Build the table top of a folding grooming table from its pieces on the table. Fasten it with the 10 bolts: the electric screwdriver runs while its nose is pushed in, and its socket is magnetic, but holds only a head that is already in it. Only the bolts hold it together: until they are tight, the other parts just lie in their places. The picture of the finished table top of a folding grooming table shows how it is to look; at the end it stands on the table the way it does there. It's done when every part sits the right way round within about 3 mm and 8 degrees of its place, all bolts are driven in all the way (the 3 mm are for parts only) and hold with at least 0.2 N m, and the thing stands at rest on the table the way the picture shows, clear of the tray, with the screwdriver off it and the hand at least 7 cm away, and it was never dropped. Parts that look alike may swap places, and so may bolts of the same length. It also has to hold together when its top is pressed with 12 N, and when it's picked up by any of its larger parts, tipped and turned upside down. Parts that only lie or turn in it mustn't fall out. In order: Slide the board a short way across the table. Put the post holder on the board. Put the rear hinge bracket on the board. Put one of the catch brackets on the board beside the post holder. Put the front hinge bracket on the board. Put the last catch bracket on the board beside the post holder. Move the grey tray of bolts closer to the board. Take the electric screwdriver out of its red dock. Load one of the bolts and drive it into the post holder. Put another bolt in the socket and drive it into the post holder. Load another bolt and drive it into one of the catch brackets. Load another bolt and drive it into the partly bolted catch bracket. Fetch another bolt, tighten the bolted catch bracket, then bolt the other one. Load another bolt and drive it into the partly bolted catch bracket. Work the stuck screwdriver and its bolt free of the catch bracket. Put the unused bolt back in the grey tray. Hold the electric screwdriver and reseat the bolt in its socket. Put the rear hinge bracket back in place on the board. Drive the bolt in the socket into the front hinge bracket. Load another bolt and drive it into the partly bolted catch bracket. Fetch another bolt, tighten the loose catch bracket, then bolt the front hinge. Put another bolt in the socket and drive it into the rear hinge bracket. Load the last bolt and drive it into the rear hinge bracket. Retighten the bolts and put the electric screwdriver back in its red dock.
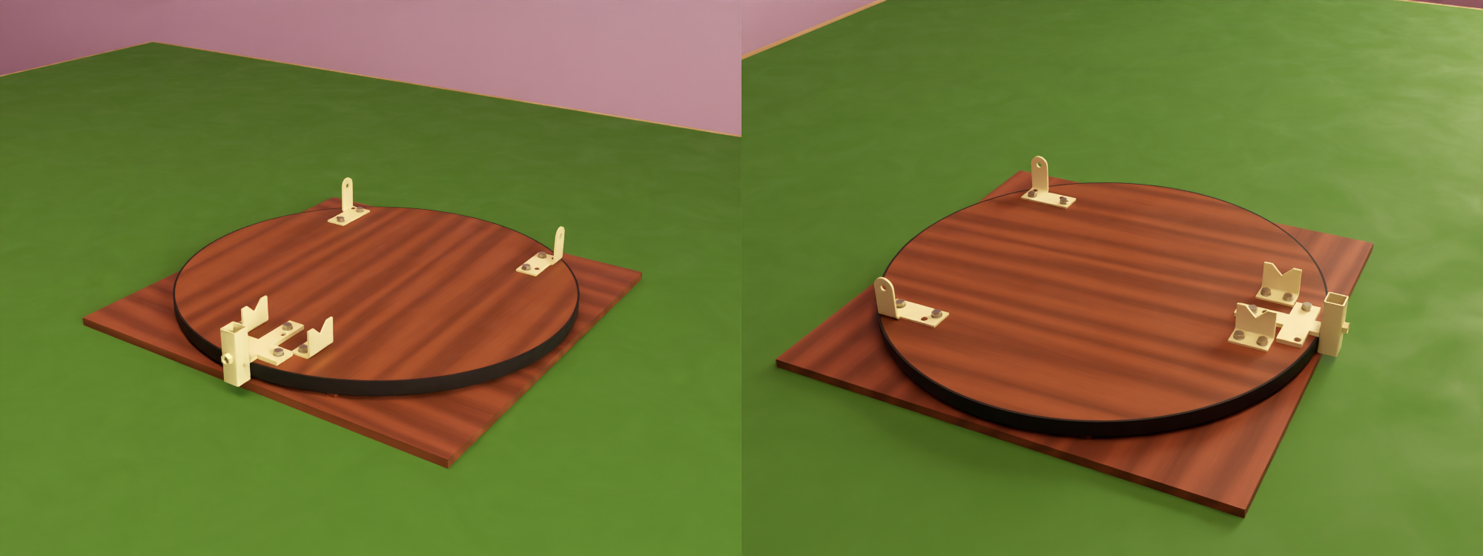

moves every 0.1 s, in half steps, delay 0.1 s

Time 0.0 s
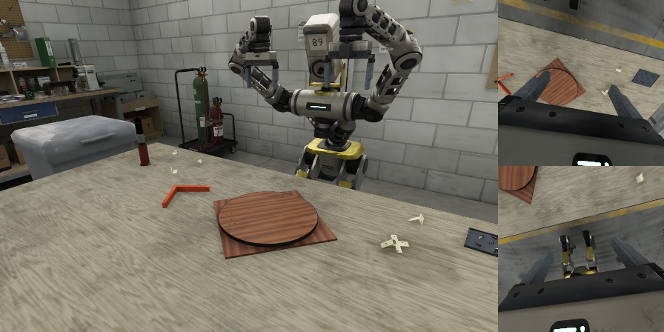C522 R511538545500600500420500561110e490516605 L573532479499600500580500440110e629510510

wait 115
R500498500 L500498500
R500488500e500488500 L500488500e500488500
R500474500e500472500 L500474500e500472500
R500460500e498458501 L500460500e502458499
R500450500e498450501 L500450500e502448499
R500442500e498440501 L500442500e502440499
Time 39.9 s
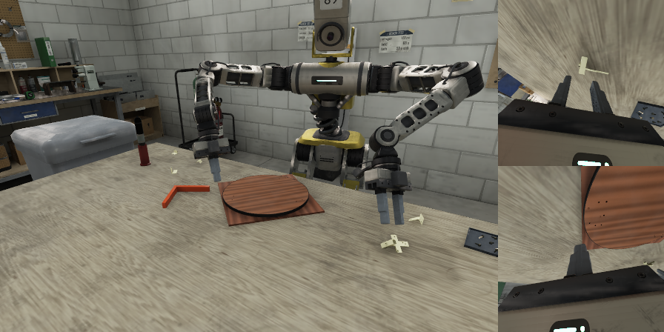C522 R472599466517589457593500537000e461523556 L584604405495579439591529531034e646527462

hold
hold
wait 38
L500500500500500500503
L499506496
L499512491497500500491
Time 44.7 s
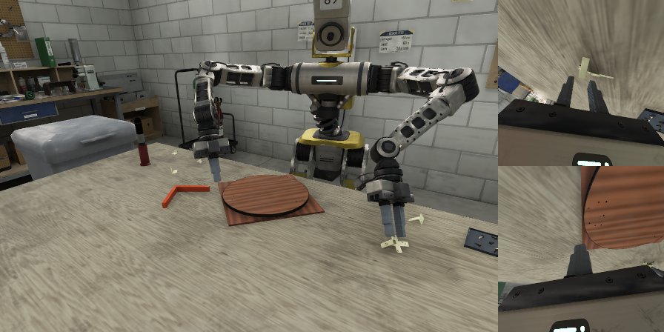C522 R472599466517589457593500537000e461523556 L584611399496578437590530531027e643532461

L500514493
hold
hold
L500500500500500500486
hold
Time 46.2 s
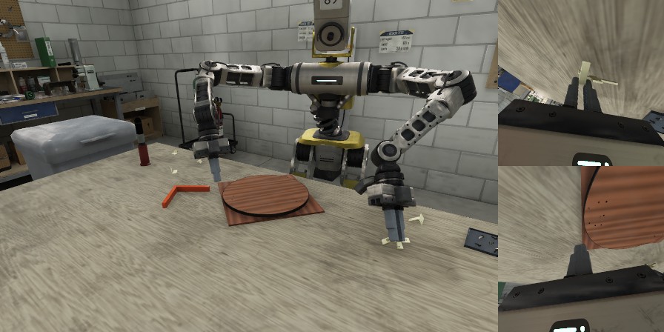C522 R472599466517589457593500537000e461523556 L584610397496577436590530530011e642532461

L500462500
L501476502
L500488500
hold
hold
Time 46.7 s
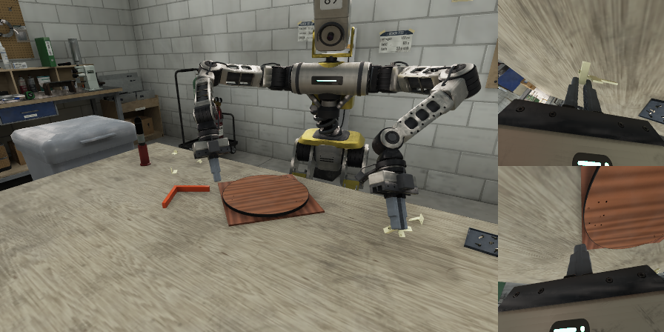C522 R472599466517589457593500537000e461523556 L584603397496577436590530530011e644528461

hold
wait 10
R506498501498494501500 L493498508505500504500
R514494499495488504514 L483496517513502508500
R529486499490476507508 L466492535527502513500
R540476498485464511510 L447488553539502519500
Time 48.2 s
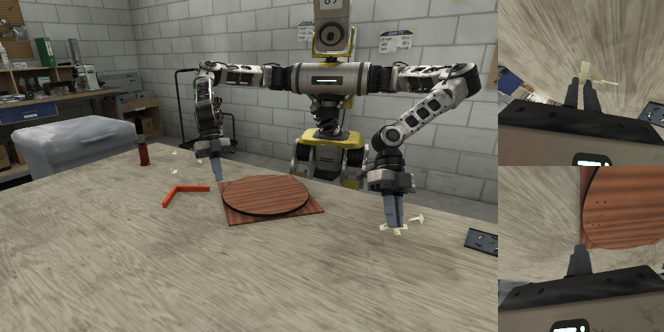C522 R474598466518588456590503543012e461523557 L582602400492581442590531532011e645528461

R550472498481456514500 L433482568549502523500
R556468496477450517505 L427478576556504526500
R561466495474448519500 L423476581560504525500
R561466495474448519505 L422474584562504524500
R561466495473450520500 L422472584563502521500
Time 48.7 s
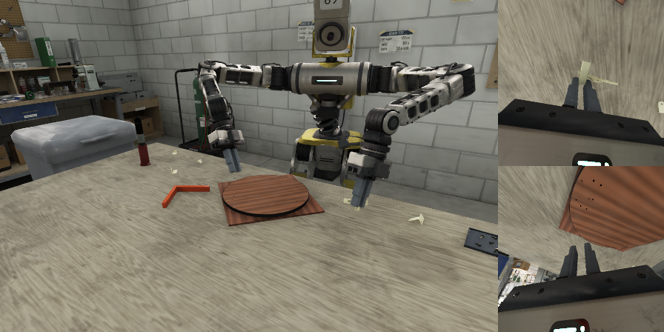C522 R488590465526582449562527574020e460523560 L563597419472595486584531545011e641528461

R561466495473450520503 L421470582564502520500
R561466495470452520500 L422468584565504517500
R561468495468454521500e502494499 L422468584563504516500
R561468495469454522500 L428466577562504514500
R562466494468454524500 L436468569558504512500
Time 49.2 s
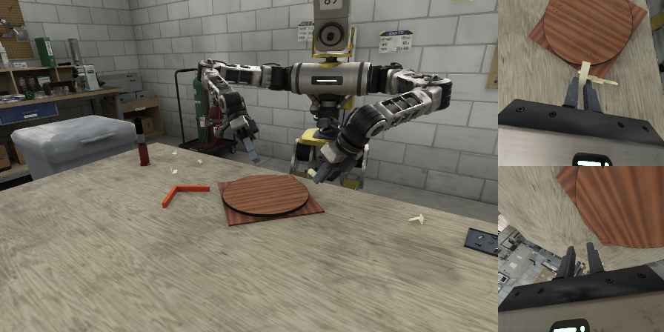C522 R504581464535573441518557580023e459522561 L543588441458581540581514557011e627535460

R560466494466456525500 L451474551546504509500
R560466494466458525505 L464482536531502505500
R557472493469462522500 L480490520517500503500
R553482491473468520500 L490498507506500501500
R542494487481478514497
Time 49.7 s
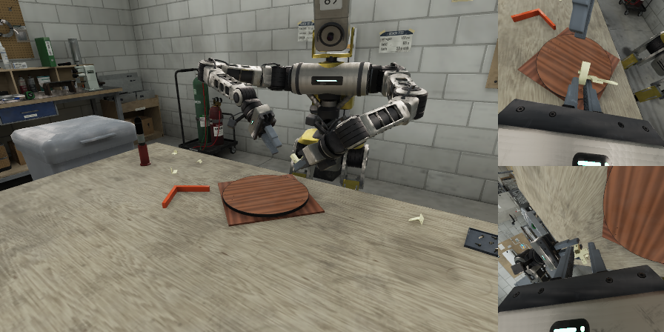C522 R520573462543563436475577559028e460522558 L533583451455562564582500557011e612542463

R533504481489488508500
R520510480495494504500e511498475 L502500499
R512512486 Le502494499
R505506494
R500502497
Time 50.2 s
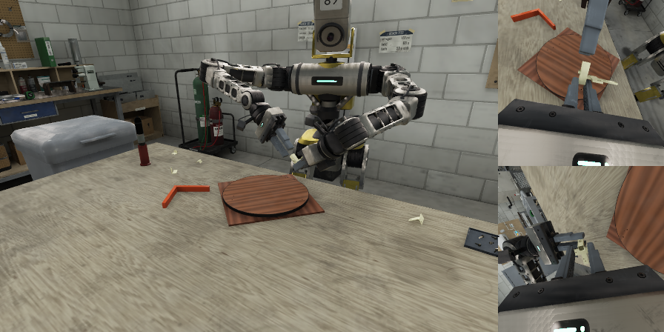C522 R527574458546561435465579550025e463521551 L533583451455562564582500557011e612542463

hold
hold
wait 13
R503502498
R508506494
R512512489
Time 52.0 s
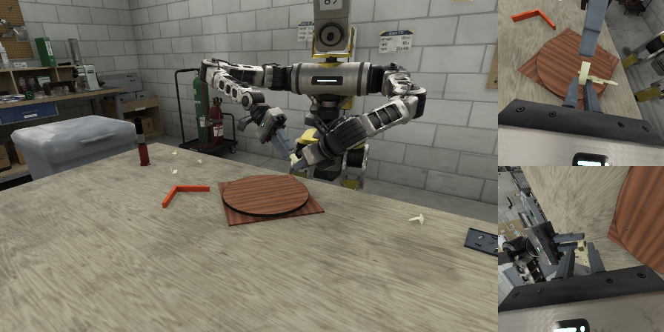C522 R527574457546561435465579550025e463521551 L533583451455563564582500557011e612541463

R514516485
R513514483501500502500
R509512486501500502490
R506506491
R504504495
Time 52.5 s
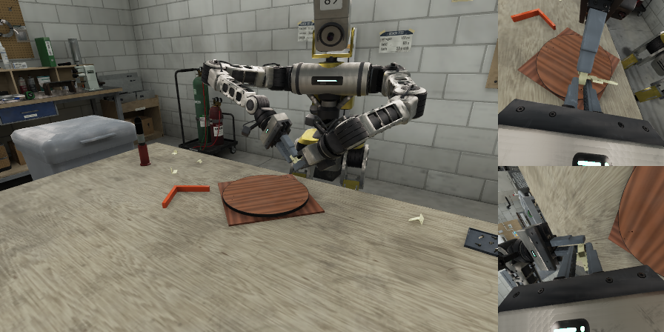C522 R530578453545562436465579550015e466522545 L533583451455563564582500557011e612541463

hold
hold
hold
R500500500500500500491
hold
hold
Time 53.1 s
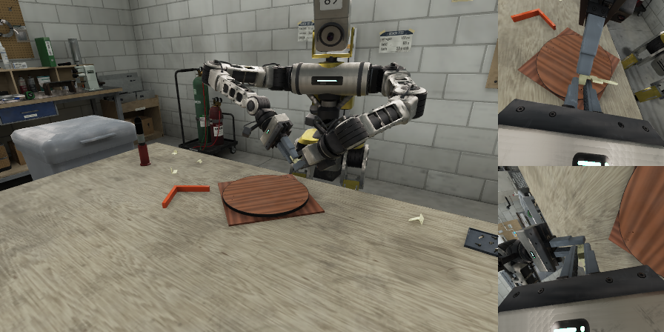C522 R530578453545562436465579550011e466523545 L533583451455563564582500557011e612541463

hold
R500500500500500500495
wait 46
L500500500500500500507
hold
L500500500500500500514
L500500500500500500508
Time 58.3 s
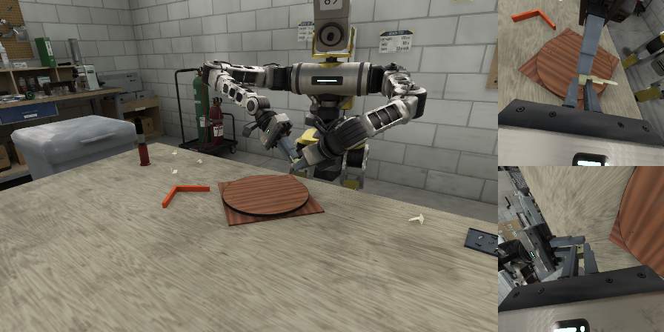C522 R530578453545562436465579550011e466523545 L533583451455562564582500557011e612541463

L500500500500500500497
L500498497
L504494492
L510484483
R496500501 L518476474499500498500
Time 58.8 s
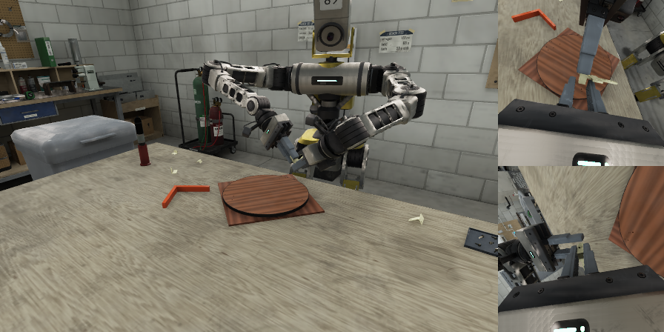C522 R530578453545562436464579550011e466523545 L533583451455562564582500557022e612541463

R490504503504502502500 L531472468498500497500
R474510509511504505500 L545480467494498495506
R453518514522506506500 L563496471489496488500
R431524521530510508500 L576514479484494482505
R412530525537514513500 L587526486482492479500
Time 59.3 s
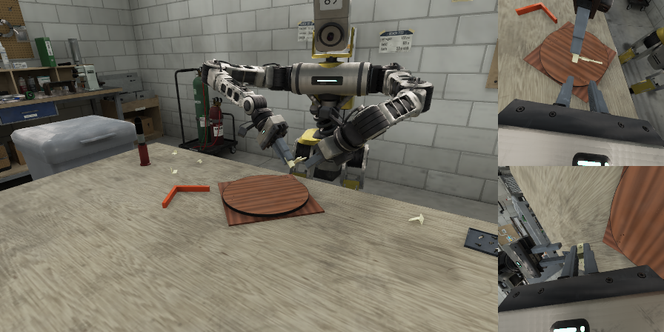C522 R525580455542568440464573558011e465522546 L543578443457567560581499558028e617537461

R401536527542516517500 L593534489481490477506
R398536530545516517500e503486498 L595540488480490475500e586478502
R398534530543518518500 L594542486478490477506
R398532530541520519500 L594540486478490477500
R400534529541520522500 L594542486478490477505
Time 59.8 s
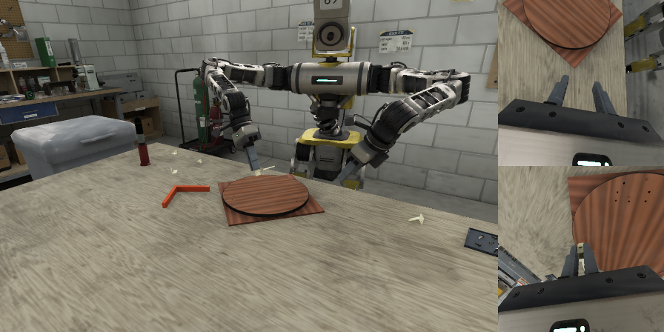C522 R499589462524591465467542585011e465520547 L567587439469585542575495566045e641532460

R402536529541520522500 L592540487476490478500
R413538526535518521500 L596538489476490478503
R429540522527514517500 L596534489477488479500
R451540514519510513500 L596534489476488480500e562490527
R473538507e511512482 L596536489476488480500
